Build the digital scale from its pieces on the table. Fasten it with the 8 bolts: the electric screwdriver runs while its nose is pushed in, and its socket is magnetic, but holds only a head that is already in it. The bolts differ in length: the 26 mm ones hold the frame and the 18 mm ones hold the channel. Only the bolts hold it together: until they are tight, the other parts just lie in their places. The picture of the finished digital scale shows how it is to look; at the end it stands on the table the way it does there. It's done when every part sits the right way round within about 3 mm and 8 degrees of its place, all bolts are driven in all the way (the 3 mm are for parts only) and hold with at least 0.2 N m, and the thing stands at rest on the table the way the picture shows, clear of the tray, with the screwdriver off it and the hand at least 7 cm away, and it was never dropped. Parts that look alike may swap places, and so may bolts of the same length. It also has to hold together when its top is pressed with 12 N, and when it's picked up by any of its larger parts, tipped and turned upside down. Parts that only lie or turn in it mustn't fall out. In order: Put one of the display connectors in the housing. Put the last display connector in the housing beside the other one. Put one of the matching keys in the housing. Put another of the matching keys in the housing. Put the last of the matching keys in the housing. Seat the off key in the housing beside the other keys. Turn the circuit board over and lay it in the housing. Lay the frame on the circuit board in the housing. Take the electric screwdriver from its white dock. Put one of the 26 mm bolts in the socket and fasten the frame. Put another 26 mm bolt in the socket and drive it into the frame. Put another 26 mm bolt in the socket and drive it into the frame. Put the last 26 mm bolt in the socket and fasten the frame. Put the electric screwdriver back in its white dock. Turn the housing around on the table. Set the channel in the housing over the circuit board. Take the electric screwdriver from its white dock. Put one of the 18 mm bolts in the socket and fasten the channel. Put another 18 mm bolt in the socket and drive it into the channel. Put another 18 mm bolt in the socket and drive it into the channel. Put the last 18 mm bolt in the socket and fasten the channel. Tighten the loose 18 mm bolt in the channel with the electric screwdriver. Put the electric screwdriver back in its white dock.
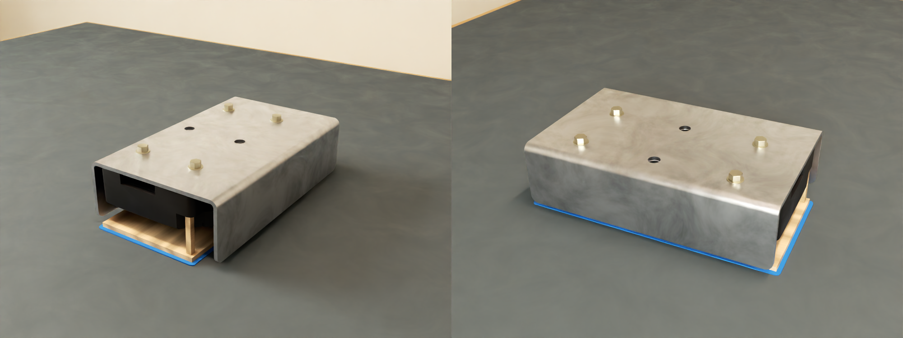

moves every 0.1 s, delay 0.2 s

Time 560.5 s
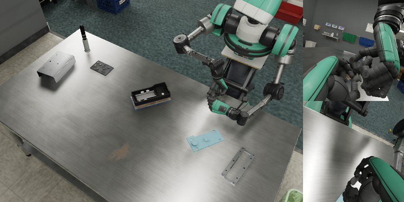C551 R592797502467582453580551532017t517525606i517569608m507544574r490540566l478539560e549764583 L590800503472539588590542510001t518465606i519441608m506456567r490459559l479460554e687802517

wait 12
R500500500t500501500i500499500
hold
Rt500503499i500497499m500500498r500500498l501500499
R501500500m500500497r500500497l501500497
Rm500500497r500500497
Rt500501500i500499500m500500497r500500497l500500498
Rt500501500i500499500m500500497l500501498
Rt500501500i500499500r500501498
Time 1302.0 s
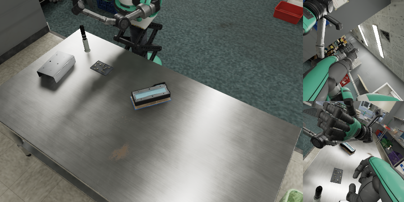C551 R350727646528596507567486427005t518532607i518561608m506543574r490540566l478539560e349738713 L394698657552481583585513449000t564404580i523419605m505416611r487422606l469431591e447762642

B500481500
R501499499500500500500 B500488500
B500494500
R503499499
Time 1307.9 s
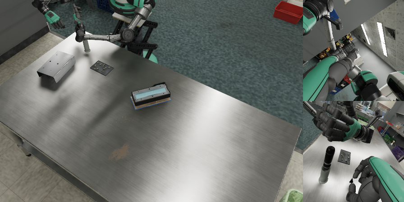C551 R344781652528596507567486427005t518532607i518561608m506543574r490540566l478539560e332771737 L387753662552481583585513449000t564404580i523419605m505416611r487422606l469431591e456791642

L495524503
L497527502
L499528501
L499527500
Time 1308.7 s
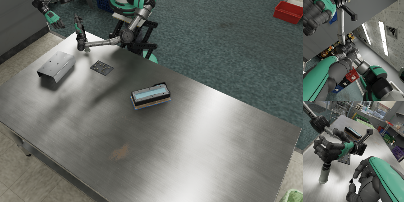C551 R344781652528596507567486427005t518532607i518561608m506543574r490540566l478539560e332771737 L385775663552481583585513449000t564404580i523419605m505416611r487422606l469431591e456796646

L501512500
hold
L500500500
L500500500
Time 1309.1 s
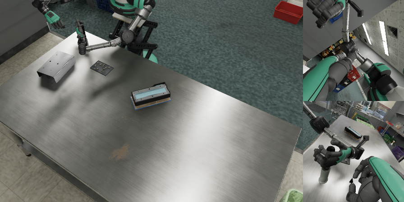C551 R344781652528596507567486427005t518532607i518561608m506543574r490540566l478539560e332771737 L386781663552481583585513449000t564404580i523419605m505416611r487422606l469431591e456797647

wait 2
L501501500
L501503500
L500505500
L500505500
L500503500
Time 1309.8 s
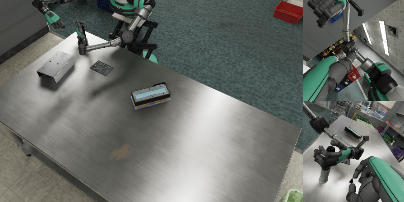C551 R344781652528596507567486427005t518532607i518561608m506543574r490540566l478539560e332771737 L386782663552482583585513449000t564404580i523419605m505416611r487422606l469431591e456797647

hold
hold
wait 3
Li500507497m500506497r501507497l500505497
Li500513493m500514492r501513492l501511493
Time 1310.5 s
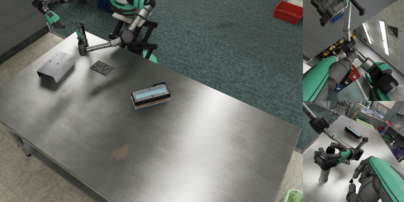C551 R344781652528596507567486427005t518532607i518561608m506543574r490540566l478539560e332771737 L386783663552481583585513449000t564404580i523419604m505416611r487422606l469431591e456797647

Li500513493m500514492r501513492l501510493
Li499511492m500512491r500512491l501509492
Li499510491m500510490r500510490l500499501
Li500508490m500509489r500509490
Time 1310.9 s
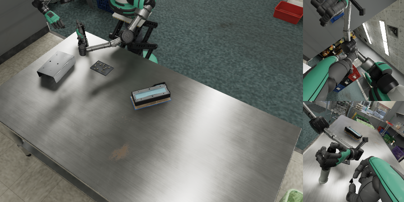C551 R344781652528596507567486427005t518532607i518561608m506543574r490540566l478539560e332771737 L386783663553482583585513449000t564404580i523434596m505432602r488437596l470443583e456797647

Li500507490m500508489r501507489
Li500499501m500507489r501506489
Lm500507488r500506489
Lm500507488r500500501
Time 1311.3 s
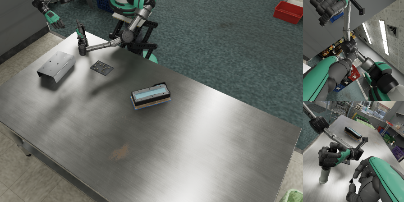C551 R344781652528596507567486427005t518532607i518561608m506543574r490540566l478539560e332771737 L386783663553482583585513449000t564404580i522442587m505443587r488448582l469440586e456797647

L500501498i500501499m500500499r500500499l500502498
Li500502498m500501499r500500499
Li500502497m500501498l501503498
Li500502497m500501497l501503498
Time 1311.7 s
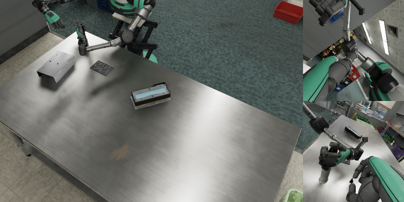C551 R344781652528596507567486427005t518532607i518561608m506543574r490540566l478539560e332771737 L386783663553482583585513449000t564404579i522441589m505446583r488449581l469442584e456798647

Li500503496m500501497r500501497l500503498
Ll500502498
Li500502497l500502498
Li500502497m500501497r500501497
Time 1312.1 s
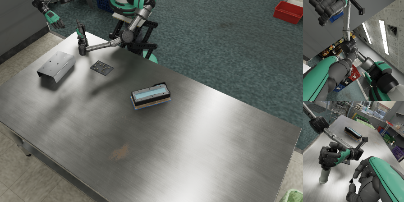C551 R344781652528596507567486427005t518532607i518561608m506543574r490540566l478539560e332771737 L386783663553482583585513449000t564404579i522443586m505447583r488450580l470445582e456797647

hold
Li500502497m500501497l500501499
Lr500501497
Li500502497
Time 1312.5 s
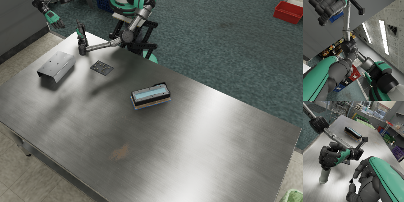C551 R344781652528596507567486427005t518532607i518561608m506543574r490540566l478539560e332771737 L386783663553482583585513449000t564404579i522445584m505448582r488450580l470446580e456797647

Lm500501497l500501499
hold
Li500502497r500501497
Lm500501497l501501499
